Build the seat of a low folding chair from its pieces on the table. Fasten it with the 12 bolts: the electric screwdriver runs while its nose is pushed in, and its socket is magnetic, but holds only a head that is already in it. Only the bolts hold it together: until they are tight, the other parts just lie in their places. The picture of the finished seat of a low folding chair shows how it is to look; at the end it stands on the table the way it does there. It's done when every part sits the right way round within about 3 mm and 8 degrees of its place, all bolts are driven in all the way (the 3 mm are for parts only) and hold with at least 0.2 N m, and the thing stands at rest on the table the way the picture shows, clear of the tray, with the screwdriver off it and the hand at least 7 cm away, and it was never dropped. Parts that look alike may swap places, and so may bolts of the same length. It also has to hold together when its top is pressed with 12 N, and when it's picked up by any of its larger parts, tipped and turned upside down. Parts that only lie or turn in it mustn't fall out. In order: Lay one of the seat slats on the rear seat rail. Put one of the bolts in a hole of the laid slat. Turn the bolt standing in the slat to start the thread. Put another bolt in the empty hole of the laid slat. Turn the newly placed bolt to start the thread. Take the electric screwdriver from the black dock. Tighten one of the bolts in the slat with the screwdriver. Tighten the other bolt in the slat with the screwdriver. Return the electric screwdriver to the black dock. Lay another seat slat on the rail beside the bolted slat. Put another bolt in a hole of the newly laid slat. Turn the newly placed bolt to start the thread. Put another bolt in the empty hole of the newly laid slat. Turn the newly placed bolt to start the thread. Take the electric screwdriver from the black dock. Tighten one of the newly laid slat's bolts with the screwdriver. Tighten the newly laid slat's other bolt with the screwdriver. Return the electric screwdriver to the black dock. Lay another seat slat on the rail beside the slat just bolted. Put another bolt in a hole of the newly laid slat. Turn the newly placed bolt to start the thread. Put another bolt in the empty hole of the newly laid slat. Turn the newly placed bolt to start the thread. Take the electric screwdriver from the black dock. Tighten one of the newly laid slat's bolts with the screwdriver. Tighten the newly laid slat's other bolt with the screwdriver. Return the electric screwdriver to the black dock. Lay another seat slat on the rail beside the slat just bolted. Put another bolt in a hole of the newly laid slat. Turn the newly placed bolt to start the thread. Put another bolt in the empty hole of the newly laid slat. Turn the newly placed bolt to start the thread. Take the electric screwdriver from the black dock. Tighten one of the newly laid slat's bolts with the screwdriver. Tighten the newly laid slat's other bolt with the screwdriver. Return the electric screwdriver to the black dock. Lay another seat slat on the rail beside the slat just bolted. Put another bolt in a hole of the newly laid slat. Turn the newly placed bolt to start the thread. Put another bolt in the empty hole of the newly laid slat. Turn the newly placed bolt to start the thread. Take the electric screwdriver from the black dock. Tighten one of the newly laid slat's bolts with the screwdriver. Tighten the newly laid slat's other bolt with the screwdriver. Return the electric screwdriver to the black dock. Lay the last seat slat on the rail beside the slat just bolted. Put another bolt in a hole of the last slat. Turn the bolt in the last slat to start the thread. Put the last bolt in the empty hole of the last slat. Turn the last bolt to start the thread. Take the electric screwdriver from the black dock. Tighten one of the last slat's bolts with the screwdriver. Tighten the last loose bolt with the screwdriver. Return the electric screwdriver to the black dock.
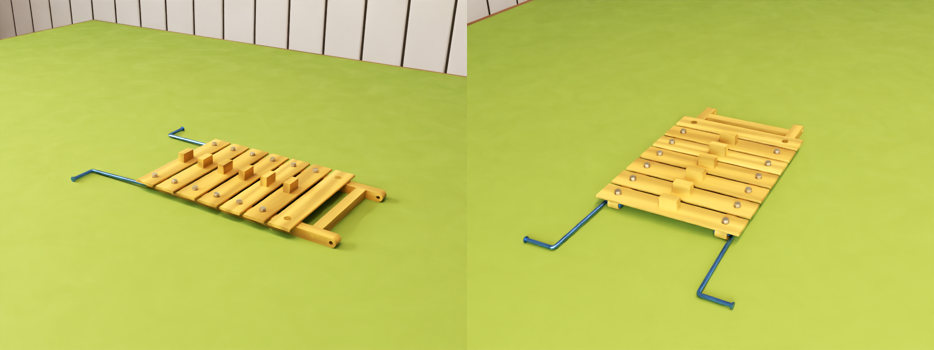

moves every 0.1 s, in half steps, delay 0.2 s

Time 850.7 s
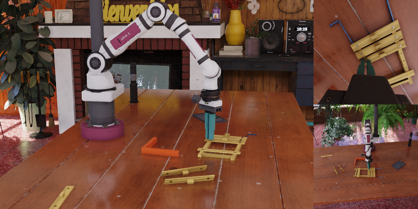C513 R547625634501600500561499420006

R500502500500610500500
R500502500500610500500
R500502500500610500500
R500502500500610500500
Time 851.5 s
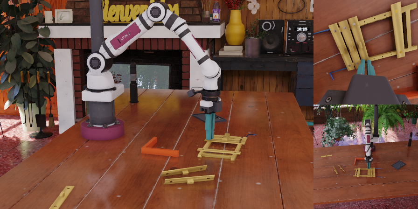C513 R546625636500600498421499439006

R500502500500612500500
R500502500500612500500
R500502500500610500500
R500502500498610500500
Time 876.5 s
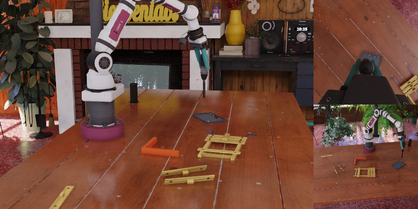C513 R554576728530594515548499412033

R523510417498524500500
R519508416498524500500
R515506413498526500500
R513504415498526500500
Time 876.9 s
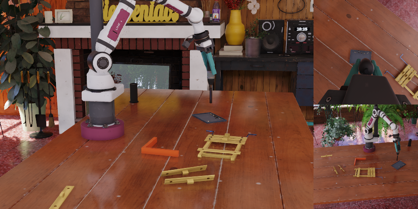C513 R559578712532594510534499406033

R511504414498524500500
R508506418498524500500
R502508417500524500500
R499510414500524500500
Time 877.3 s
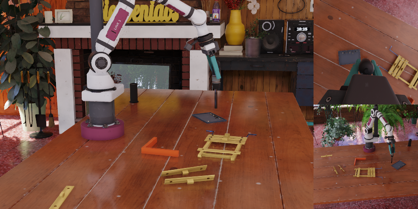C513 R562579692534594503514499401033

R495510413498522500500
R491506413498522502500
R487506412498522502500
R485508413498520500500
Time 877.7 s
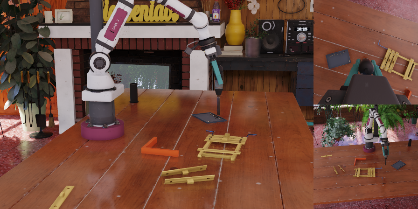C513 R561582674534594498497499400033

R480508415498520500500
R474506415500518502500
R468504416500518502500
R466502416498516500500
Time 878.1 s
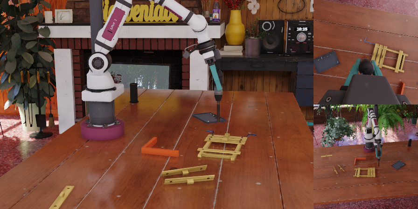C513 R558583658533594493484499401033

R468504426498514500500
R471508439498512502500
R478512459498508502500
R488516479
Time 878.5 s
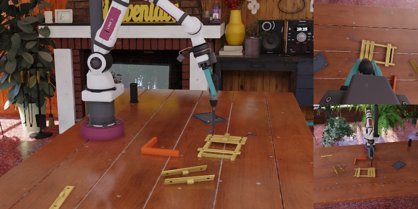C513 R551585640532594490473499404033

R495518493
R498518500
R500512500
hold
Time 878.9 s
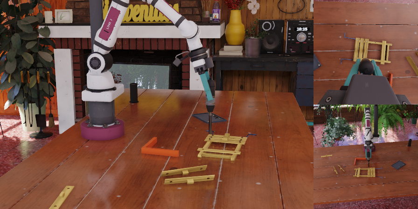C513 R548589635531594488469498405033

R500500500
hold
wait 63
R500502502
R499504504
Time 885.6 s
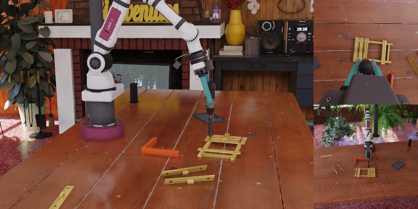C513 R548590635531594488469498405033

R499504506
R499504504
R498506500
R498506500
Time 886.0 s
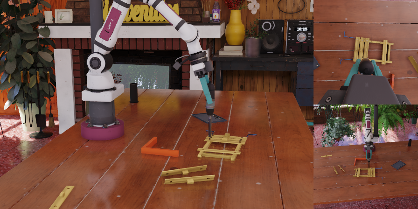C513 R548591636531594488469498405033

R500506500
R500506500
R500508500
hold
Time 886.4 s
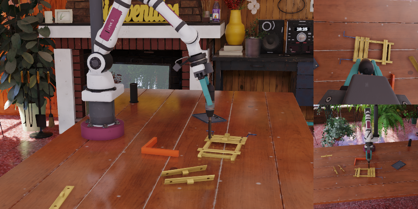C513 R547592635531594488469498405033

hold
R500504500
R500506500
R500508500
hold
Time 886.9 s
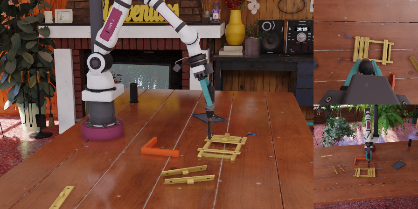C513 R547593635531594488469498405033

hold
hold
R500506500
R500508500
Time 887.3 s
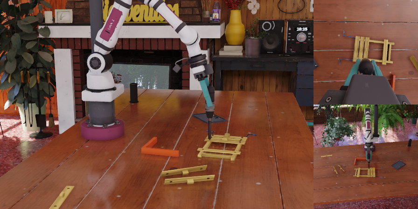C513 R547593635531594488469498405033

hold
hold
hold
hold
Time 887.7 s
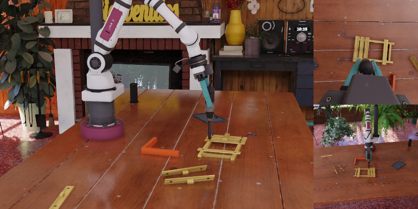C513 R547594635531594488469498405033

R500508500
hold
hold
hold
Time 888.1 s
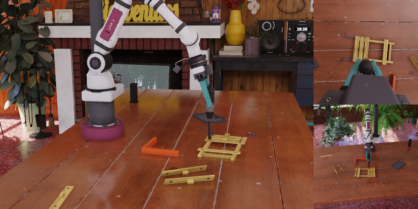C513 R547594635531594488469498405033

hold
R500508500
hold
hold
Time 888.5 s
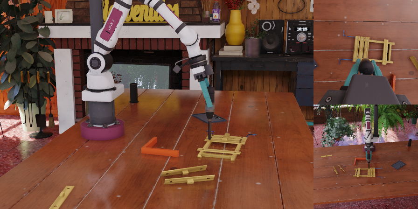C513 R547594635531594488469498405033

hold
hold
R500508500
hold
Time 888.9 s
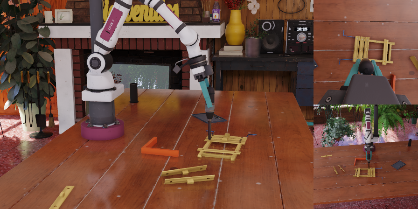C513 R547594635531594488469498405033

hold
hold
hold
R500508500
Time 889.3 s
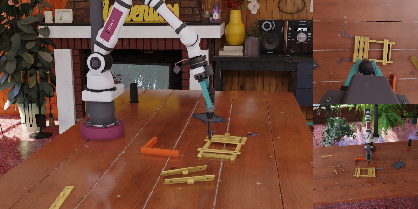C513 R547594635531594488469498405033

hold
hold
hold
R500508500
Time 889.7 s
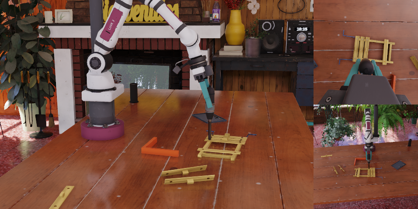C513 R547595635531594488470498405033

hold
hold
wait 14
R500506500502500500500
R500502498
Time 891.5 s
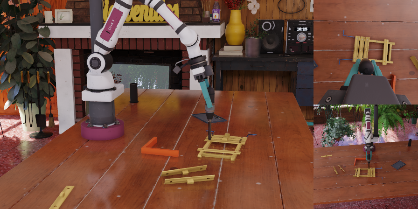C513 R547595635531594488469498405033

R503498496505502503500
R507498493509502506500
R513502488513500509500
R515504485516500509500
